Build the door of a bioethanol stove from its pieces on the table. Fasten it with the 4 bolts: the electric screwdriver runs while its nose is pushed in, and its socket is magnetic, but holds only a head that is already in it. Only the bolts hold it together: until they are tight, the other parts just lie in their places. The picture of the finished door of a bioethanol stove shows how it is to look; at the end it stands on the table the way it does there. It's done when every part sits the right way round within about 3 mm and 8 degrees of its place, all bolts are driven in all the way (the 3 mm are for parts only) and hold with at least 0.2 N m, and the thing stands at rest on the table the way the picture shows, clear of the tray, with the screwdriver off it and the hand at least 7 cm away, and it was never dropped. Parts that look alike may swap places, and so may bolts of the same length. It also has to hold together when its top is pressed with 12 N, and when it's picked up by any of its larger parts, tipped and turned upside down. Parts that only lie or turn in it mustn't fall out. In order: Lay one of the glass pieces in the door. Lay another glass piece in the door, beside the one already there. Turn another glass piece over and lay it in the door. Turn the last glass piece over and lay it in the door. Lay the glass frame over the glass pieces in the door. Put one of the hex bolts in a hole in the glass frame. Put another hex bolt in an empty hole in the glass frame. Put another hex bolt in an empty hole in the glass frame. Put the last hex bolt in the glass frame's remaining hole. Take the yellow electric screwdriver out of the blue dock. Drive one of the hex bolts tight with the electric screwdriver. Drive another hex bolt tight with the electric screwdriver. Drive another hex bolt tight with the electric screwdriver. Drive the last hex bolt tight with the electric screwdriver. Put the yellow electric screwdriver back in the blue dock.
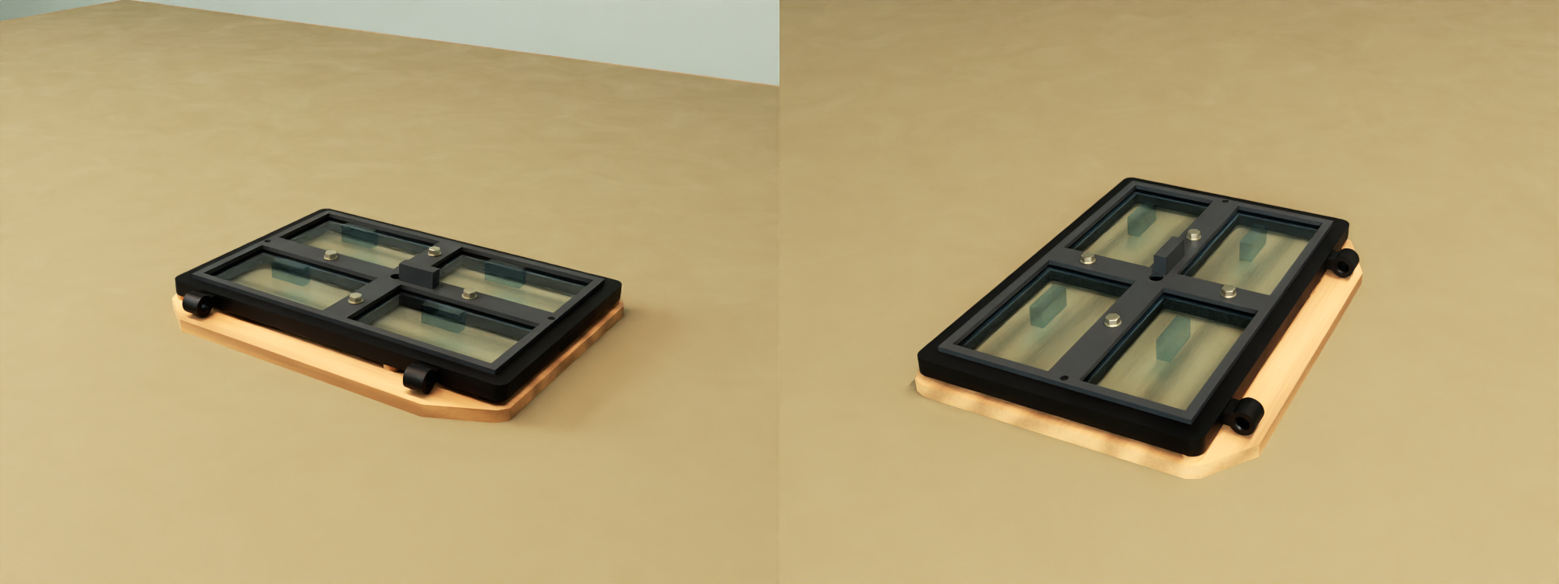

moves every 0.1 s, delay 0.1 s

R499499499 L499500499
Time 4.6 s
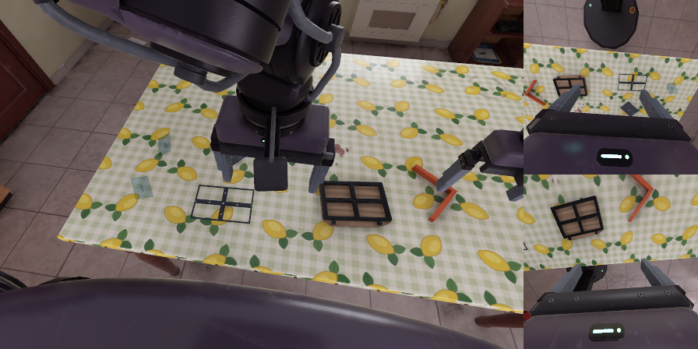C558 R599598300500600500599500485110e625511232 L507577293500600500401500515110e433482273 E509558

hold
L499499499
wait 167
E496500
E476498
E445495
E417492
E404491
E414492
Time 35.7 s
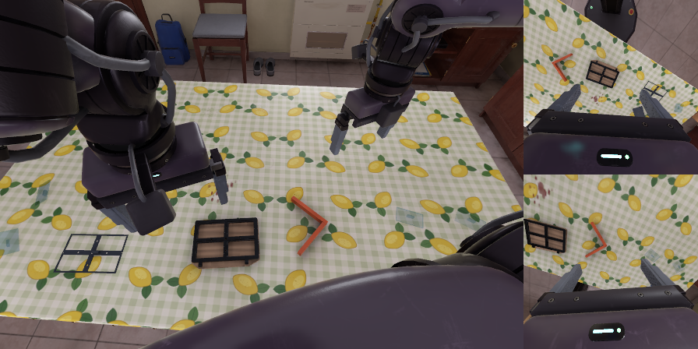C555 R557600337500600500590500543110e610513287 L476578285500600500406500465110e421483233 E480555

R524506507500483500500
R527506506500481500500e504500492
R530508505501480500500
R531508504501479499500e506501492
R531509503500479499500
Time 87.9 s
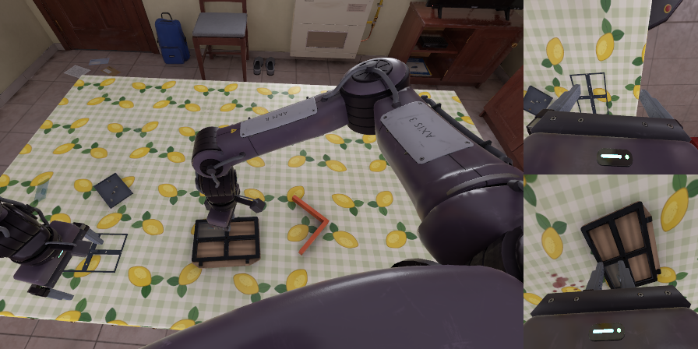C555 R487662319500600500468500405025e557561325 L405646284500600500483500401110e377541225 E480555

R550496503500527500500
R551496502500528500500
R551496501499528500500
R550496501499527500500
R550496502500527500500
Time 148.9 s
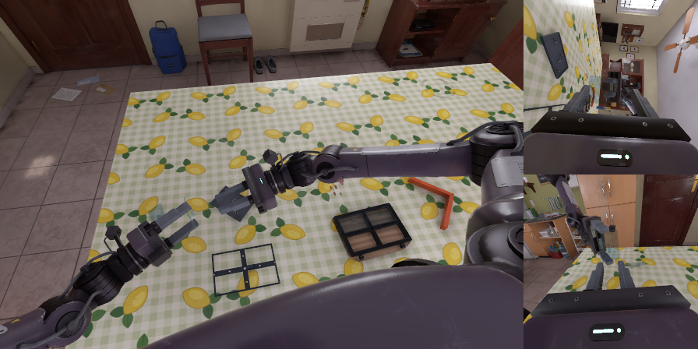C555 R475633316407511466466502594026e598578306 L465632311572500569500400500078e381578218 E480555

R485497492498500512500
R490498495
L501500499
hold
hold
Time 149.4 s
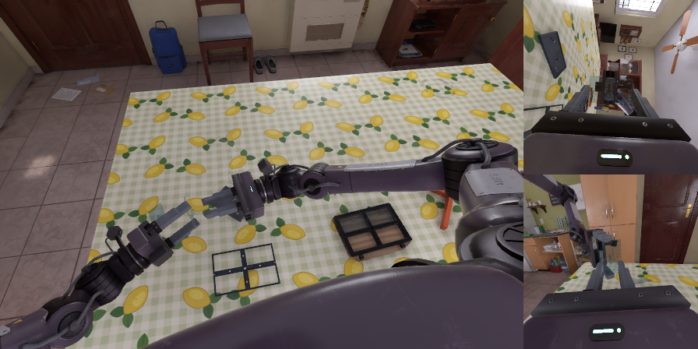C555 R470632314406500466466500594026e594584306 L465632311572500569500400500078e381578218 E480555

hold
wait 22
R498499498500500501500e495499503
R495499497
R491499495499499501500
R489500494499498501500
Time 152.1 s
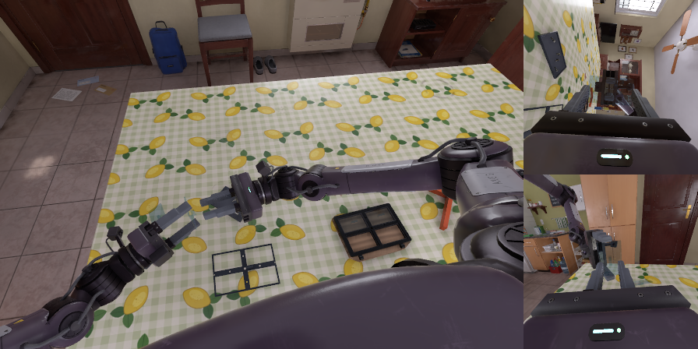C555 R468632313406499465465500594026e592585307 L465632311572500569500400500078e381578218 E480555

R489499494
R491499495
R494499495
R496499497
R498499498
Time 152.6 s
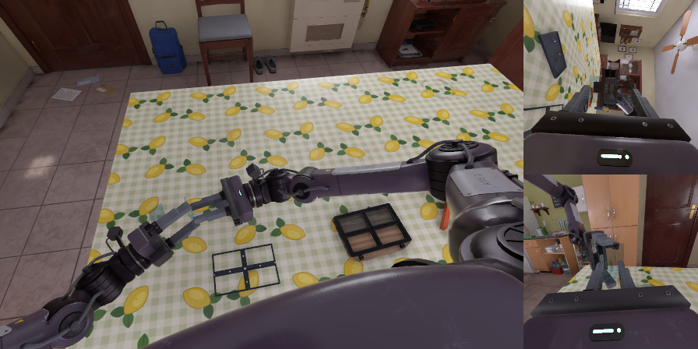C555 R463632311407499464464500593026e589586308 L465632311572500569500400500078e381578218 E480555

hold
R500499499500500500494
hold
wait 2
R500499499500500500494
hold
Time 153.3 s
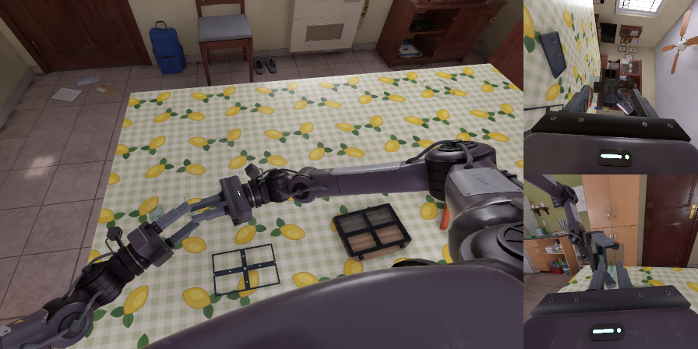C555 R463632311407499464464500593015e589586308 L465632311572500569500400500078e381578218 E480555

R500499499500500500495
hold
R500500499500500500497
hold
R500499498500500500497
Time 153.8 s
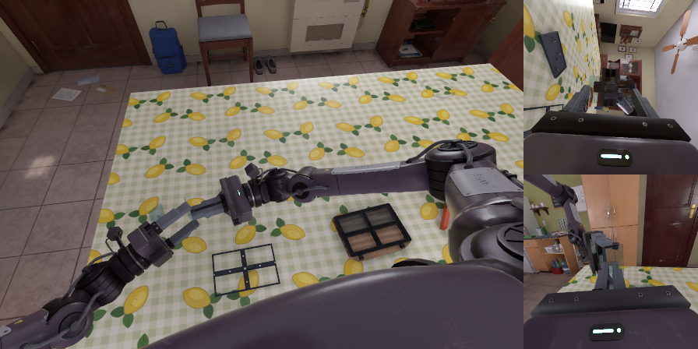C555 R463632311407499464464500593006e589586308 L465632311572500569500400500078e381578218 E480555

hold
hold
hold
hold
R500500498500500500504
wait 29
L501499500501500500520
hold
hold
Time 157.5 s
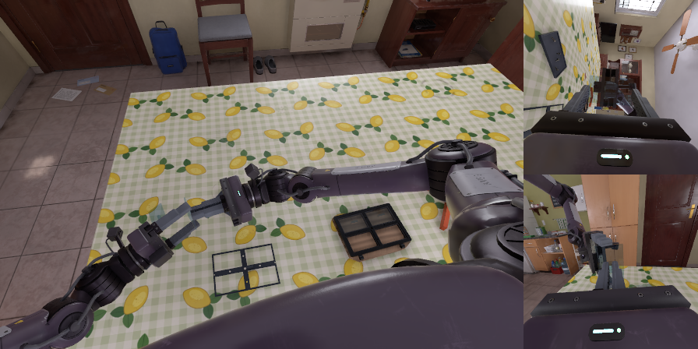C555 R463632311407499464464500593004e589586308 L465632311572500569500400500078e381578218 E480555

hold
hold
R500499500
hold
hold
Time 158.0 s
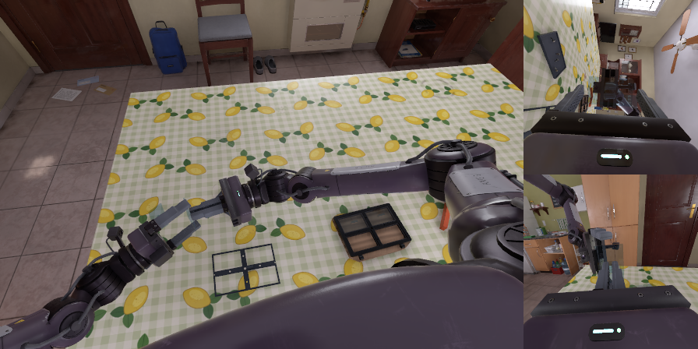C555 R463632311407499464464501593004e589586308 L465632311572500569500400499098e381578218 E480555

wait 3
L498499497
L495499495
R502499499 L491499490499500501500
R505500500 L486499485
R511501501501500499500 L480499480498500502500
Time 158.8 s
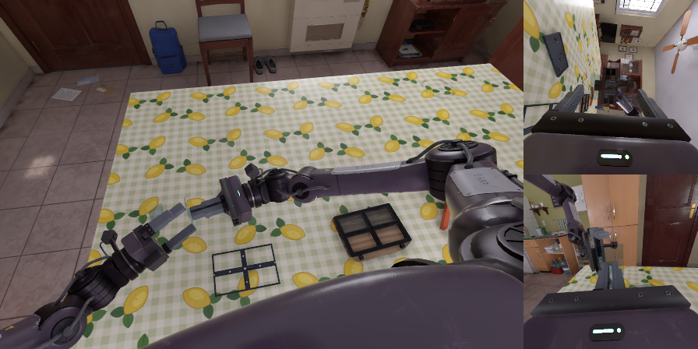C555 R464632311407499464464501593004e590586308 L461632307572501569501400501098e380575214 E480555

R518502502501500496500 L476499477495500505500
R528503501503500492500 L472498475492500509500
R537506499504500488500 L470497473490501511500
R545508497505500484500 L470498471488501513500
R549510496506499480500 L468499471487500514500
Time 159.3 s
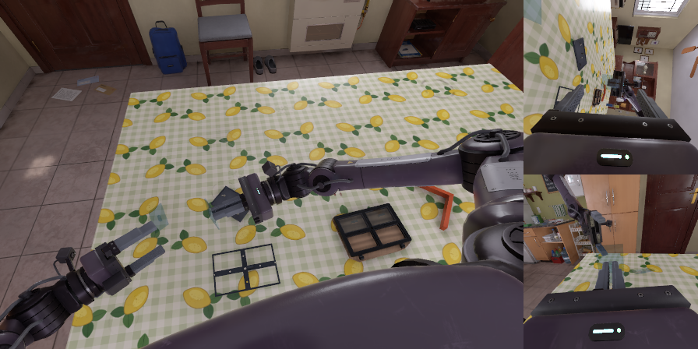C555 R481635311408519465465502594004e602575305 L445631293570524567518403517098e378558195 E480555

R551512496507499479500 L468500471486500514500
R551513497507500479500 L468501471486501514500
R551513498507500479500 L468502470486501515500
R552514498507500478500 L468503470486500515500e514485472
R553514498507500478500 L467504471486500514500
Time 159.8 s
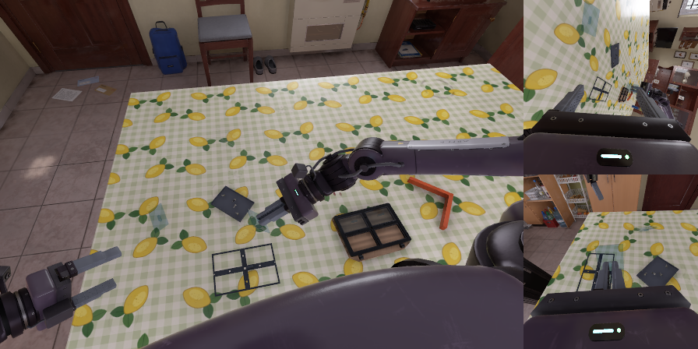C555 R509643311423557471466503594004e616560295 L427632277558559556542419541098e385544176 E480555

R553514499507501479500 L466504472486501514500
R553515499507501479500 L465506471486501515500
R553515499507501478500 L465508470486500515500
R554515498507501478500 L465509469486500515500
R555514498507501479500 L465508469486500515500
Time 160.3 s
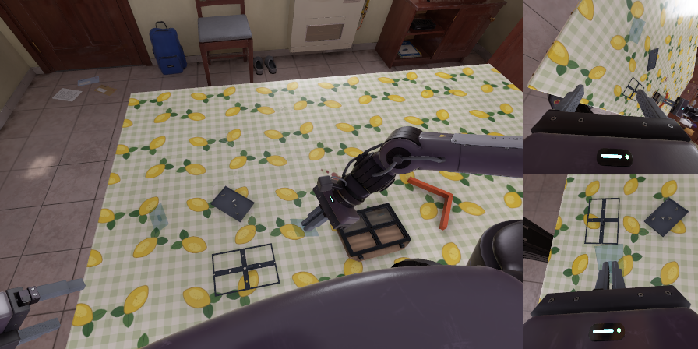C555 R538651310452586482470503595004e623553284 L408636261539584537561446558098e389539170 E480555

R554514499507501479500 L466509470486500514500
R554514499507501479500 L465510471486501514500e498501503
R552515499507501480500 L465510472486501515500
R549516499507501481500 L465509472487500515500
R540515499506501484500 L468509474488500513500
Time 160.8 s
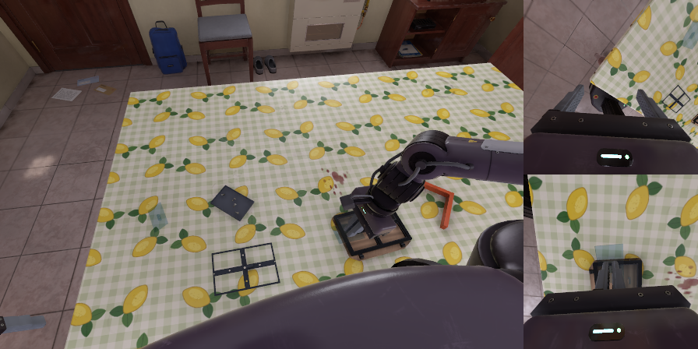C555 R566658310487599495473501596004e627549277 L388640245513598513571481568098e389536171 E480555

R530514499505501488500 L473509477489500511500
R518511499503500493500 L481507482492500508500
R507508499501500496500 L488504489495500506500
R502505499 L494502494
L498501498
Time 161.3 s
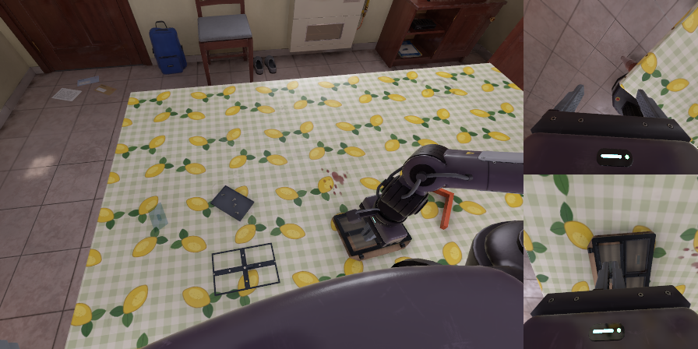C555 R575663310500600500474500596004e626550278 L379643237500600500572500569098e388536173 E480555

hold
hold
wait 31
R500501499499500501500
R499504498497500501500
R499507497495501501500
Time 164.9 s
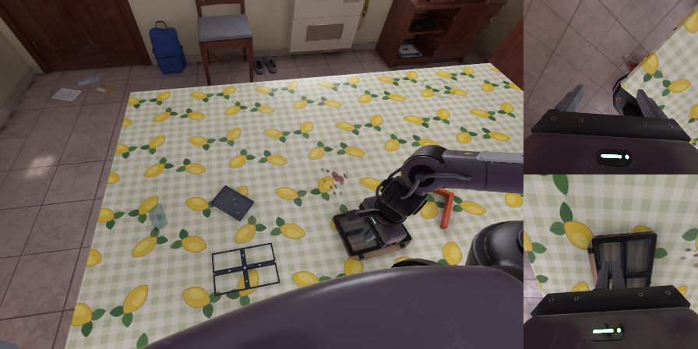C555 R575664309499600497473502596004e626551279 L379643237500600500572500569098e388536173 E480555

R499509497494501502500
R499508498496500502500
R500505499
R501503499500500500500
hold
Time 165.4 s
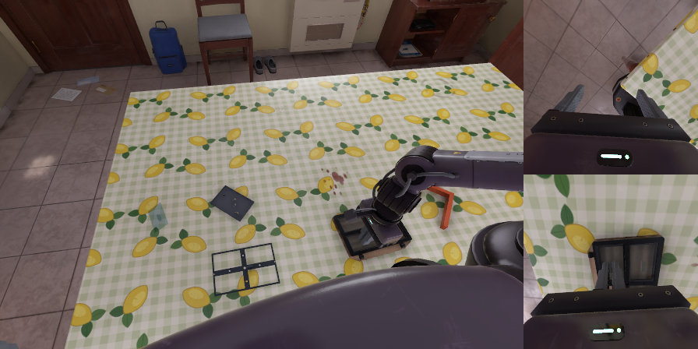C555 R575668309497600491474508596004e625553282 L379643237500600500572500569098e388536173 E480555

R502500500
R503500500
R503500500500500499500
R502500500501500498500
R500500501501500497500
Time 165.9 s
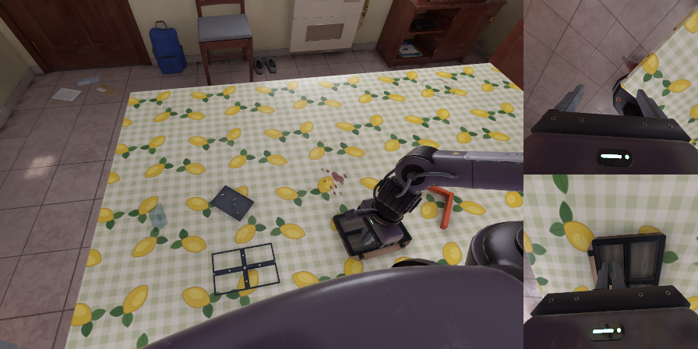C555 R575669309499600492474508596004e625553282 L379643237500600500572500569098e388536173 E480555

hold
R500500502501500498500
hold
R499499501
hold
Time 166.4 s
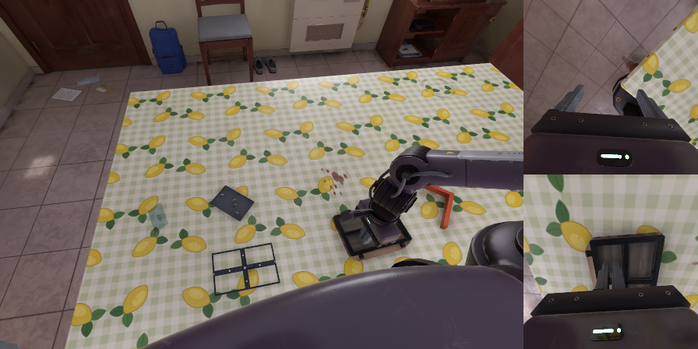C555 R575669310502600493475508596004e624554284 L379643237500600500572500569098e388536173 E480555

R498500501
R498500501501500501500
R498500501502500501500
R499501501503500501500
R499501501504500502500
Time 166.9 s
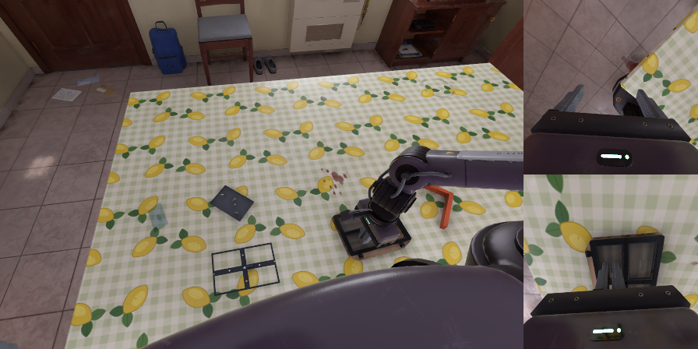C555 R575669310502600494474506596004e624554283 L379643237500600500572500569098e387537174 E480555

R499501501504500502500
R499501501504500501500
R500501501503500501500
R500501501
R500501500
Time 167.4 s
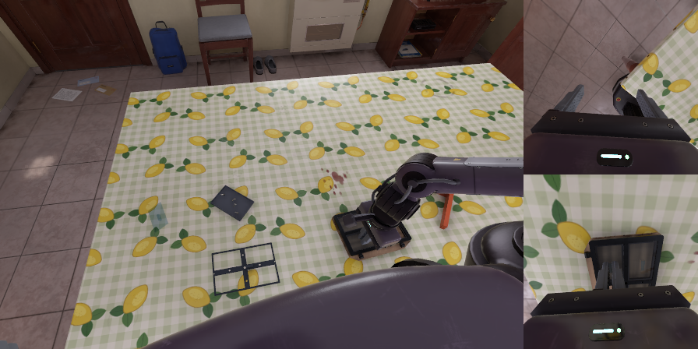C555 R575669310500600499474501597004e625552281 L379643237500600500572500569098e388537174 E480555

R499501500501500500500
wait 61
R500501500500500500521
hold
hold
hold
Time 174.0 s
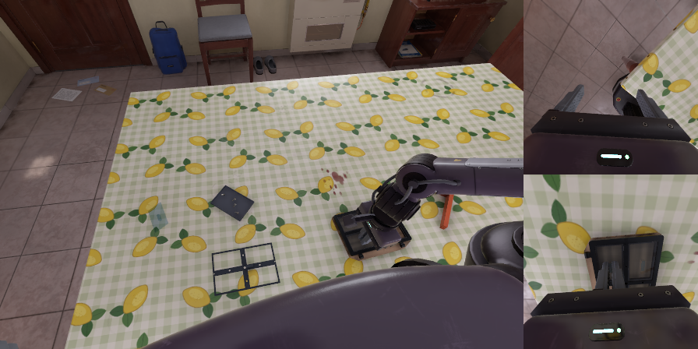C555 R575670310500600500474500597007e625552281 L379643237500600500572500569098e388537174 E480555

hold
hold
L502499501500499500500
L504500506500497500500
R500499499 L508500514501494499500
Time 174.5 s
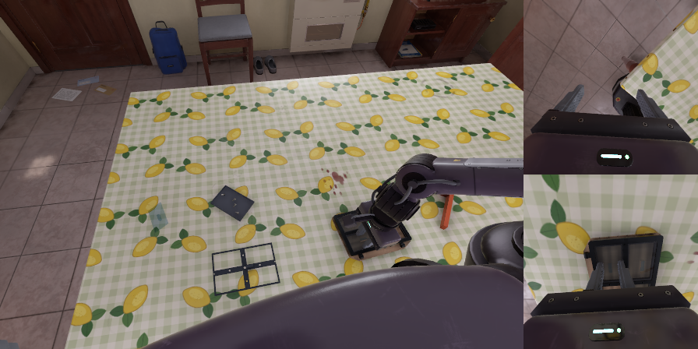C555 R575670310500600500474500597025e625552281 L380644238500600500571500570098e387537174 E480555

R500497499 L512501524501490497500
R500492500 L516502532502486496500
R500487500 L519504538502484495500
R498481500500501500500 L521505541501482495500
R494476501500503500500 L522505543501482495500
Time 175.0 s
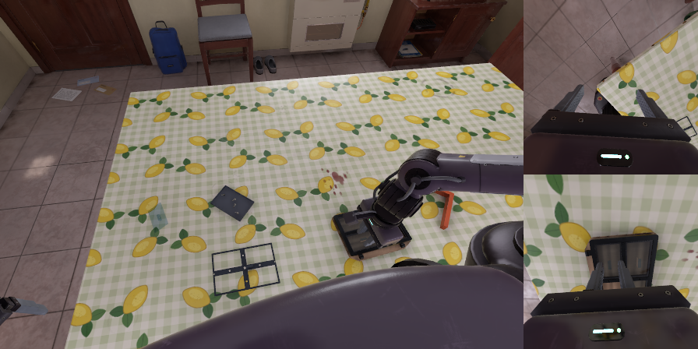C555 R574664310500600500475500597025e626551279 L388645256508600504549493587098e380547186 E480555

R489471504500506500500 L523504543501482494500
R484467507500509500500 L524504543501482494500
R480466509500511500500 L523505543501482494500
R477466510500512500500 L522507543501482494500
R475467510500513500500 L521508543500482494500
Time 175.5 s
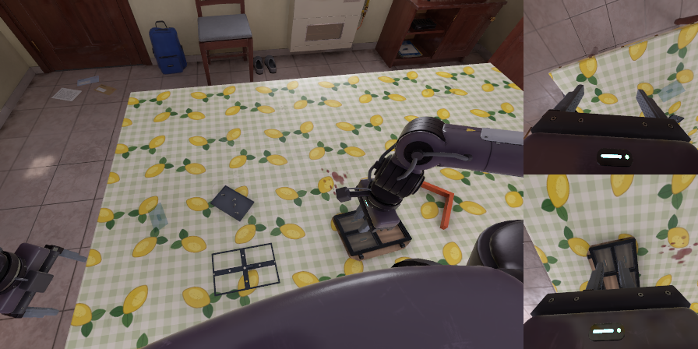C555 R565646314500600500492500600025e625550281 L401649280517598509516488598098e376559205 E480555

R473469510500514500500 L521508542499482493500
R472474510500515500500 L521508540499483493500e503516535
R472480510500515500500e482501531 L519508536499484494500
R472484511500515500500e479493533 L518507535500485495500e507514530
R470488512500516500500e475490535 L519509536499485494500
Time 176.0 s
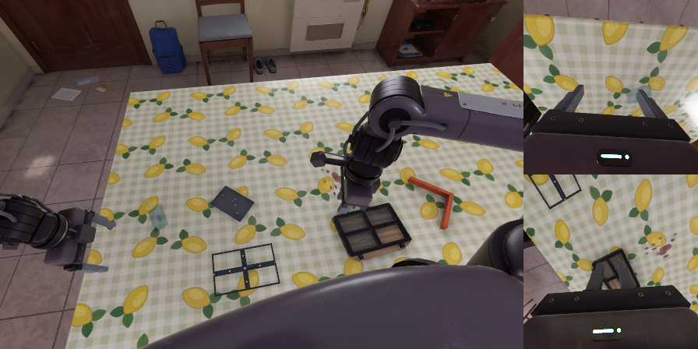C555 R550634320500600501519500598025e617552295 L411654302525596514483490598098e378569223 E480555

R466491514500519500500 L520511539498484493500
R462498514500520500500e466491536 L519511540498484493500
R462506513499520500500e463489534 L519513536498485494500e516518531
R464512513500519500500e463489529 L516512530499488495500
R467517513501518500500e463492525 L512512521499491496500e512514520
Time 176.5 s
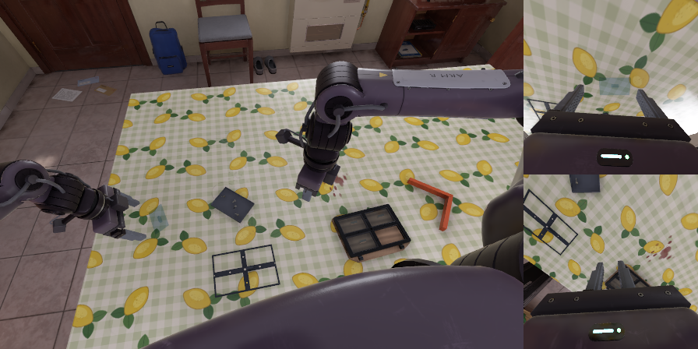C555 R530634328501600500553500585025e598545313 L422660322532593518455499589098e386577239 E480555

R472517511501516501500 L507507513500495498500
R478518508500513501500 L504506505500498499500
R485516505500509500500 L502505500
R490510503500505501500
R495505501500502501500
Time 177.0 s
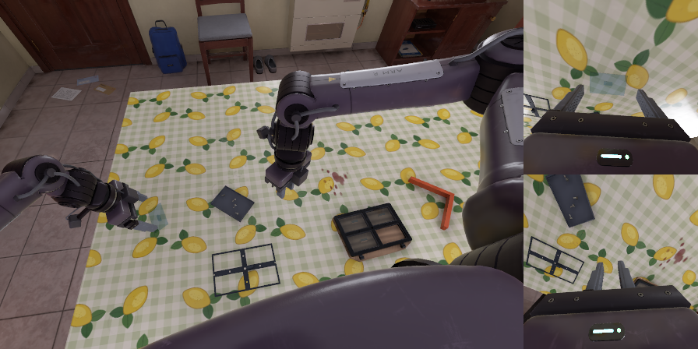C555 R519643332500600500570500571025e587548320 L424664326534592519451500587098e389579243 E480555

R499501500
hold
hold
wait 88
L501500499
L503503499
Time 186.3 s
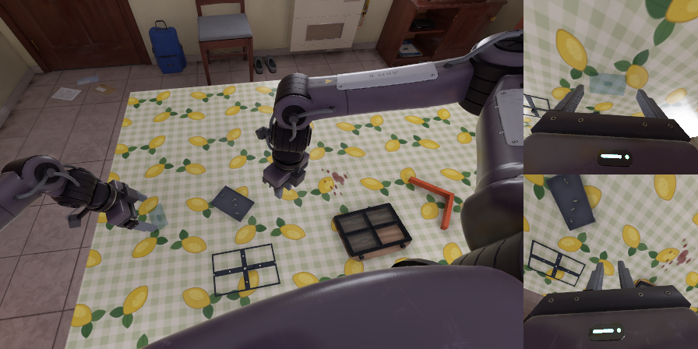C555 R518644333500600500570500571025e586548320 L424664326534592519451500587098e389579243 E480555

L505507499
L507511499
L509513499500501500500
L508512500
L506510500
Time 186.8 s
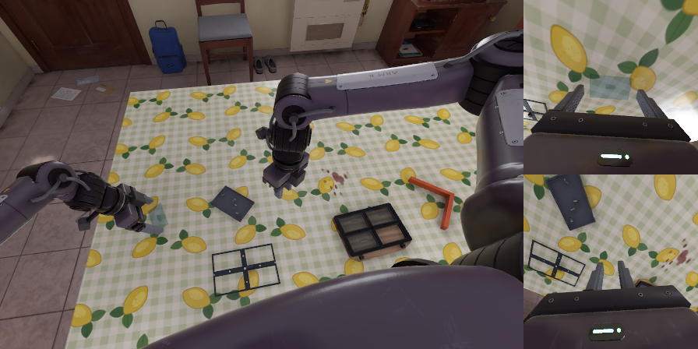C555 R518644333500600500570500571025e586548320 L427670327534592518452500588098e391582244 E480555

L504507500
L502504500
L501501500
hold
hold
L500499499501500500494
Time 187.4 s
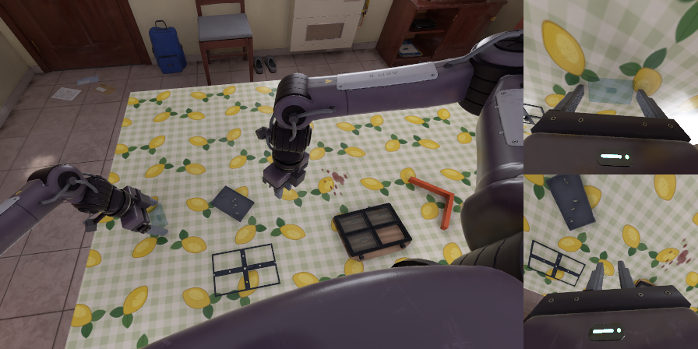C555 R518644333500600500570500571025e586548320 L428672327534592518452500588098e392583245 E480555

hold
hold
L501499499
hold
L501499499500500500494
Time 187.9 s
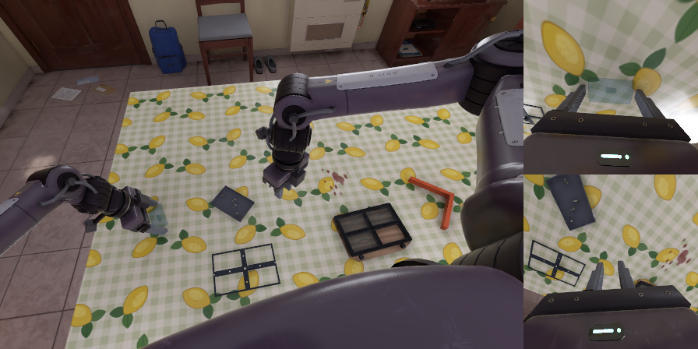C555 R518644333500600500570500571025e586548320 L428672327534592519452500588092e392583245 E480555

hold
L500499499500500500494
hold
L500499499500500500494
hold
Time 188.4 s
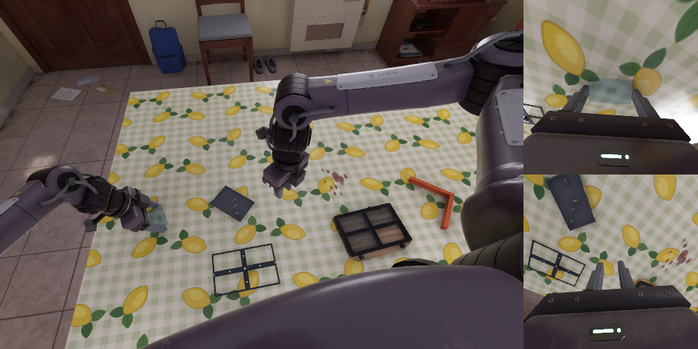C555 R518644333500600500570500571025e586548320 L428672327534592519452500588078e392583245 E480555

hold
L501499499
L501499499500500500494
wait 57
L500496499
L500492499
L503486498501501498500
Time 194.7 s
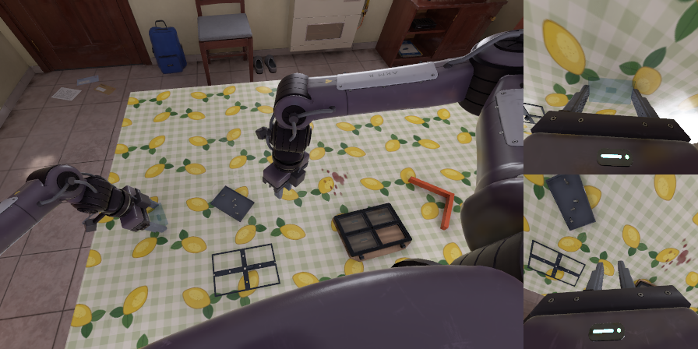C555 R518644333500600500570500571025e586548320 L428671327534592519452500588078e392583244 E480555

R500499498 L507481496503503495500
R496498496499500504500 L515475494507507490500
R490497494497500510500 L522471492510510485500
R482495491494499517500e520503490 L529469489515513479500
R475492488492498524500 L534468486519514476500e492504472
